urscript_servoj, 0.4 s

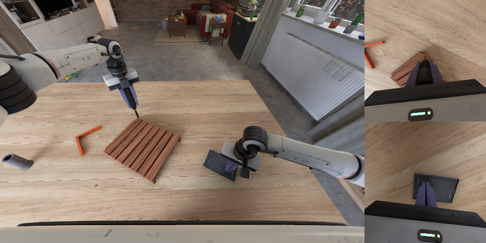R joints 46 53 -73 121 -122 86 -85, 337 -211 15, 0 0 -100, 49 87 0, 2. L joints 92 24 -102 47 -81 83 57, 623 258 156, -1 -1 -100, 57 -82 0, 29. Torso joints 376. Base. Head 0 50. Camera 147 0 581, 64 0 -77, 0 -100 0
servoj([0.7945, 0.9246, -1.2791, 2.1201, -2.1337, 1.5051, -1.4849]) # right
rq_move(251) # right
servoj([1.6071, 0.4265, -1.7783, 0.8215, -1.4113, 1.4557, 0.9887]) # left
rq_move(197) # left
set_torso([0.376])
set_base([0.000, 0.000, 0.0000])
set_head([-0.0010, 0.8732])

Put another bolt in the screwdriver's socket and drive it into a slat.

servoj([0.7929, 0.9250, -1.2803, 2.1198, -2.1365, 1.5036, -1.4843]) # right
rq_move(254) # right
servoj([1.6018, 0.4246, -1.7808, 0.8221, -1.4150, 1.4505, 0.9913]) # left
rq_move(255) # left
